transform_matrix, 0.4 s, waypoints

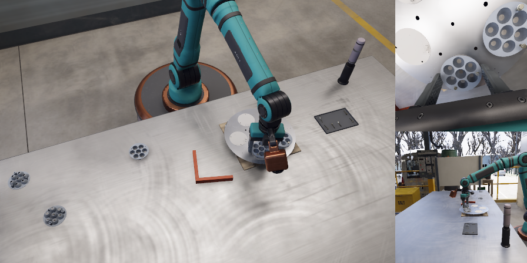R 660 308 51, 0 -3 -100, -1 100 -3, 74. Base. Camera 1384 87 1046, -63 -1 -78, -2 100 0
matrix: -1.000 -0.009 0.000 0.660 -0.009 1.000 -0.025 0.308 0.000 -0.025 -1.000 0.051; gripper: 0.074
base: 0.000 0.000 0.000

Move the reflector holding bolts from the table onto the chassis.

matrix: -1.000 -0.008 0.000 0.660 -0.008 1.000 -0.025 0.308 0.000 -0.025 -1.000 0.045; gripper: 0.068
